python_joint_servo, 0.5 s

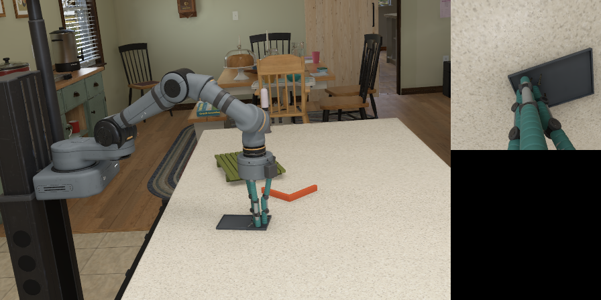R joints 8 12 53 70 -18 67 36, 651 -187 18, 0 0 -100, -97 -25 0, 14. Torso joints 648. Base. Camera 714 -1600 631, -10 96 -27, 99 8 -8
arm.servo_j([0.147, 0.214, 0.923, 1.222, -0.316, 1.170, 0.635])
arm.gripper.move(0.014)
torso.move(0.648)
base.move(0.000, 0.000, 0.000)

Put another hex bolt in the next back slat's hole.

arm.servo_j([0.145, 0.216, 0.925, 1.228, -0.313, 1.158, 0.638])
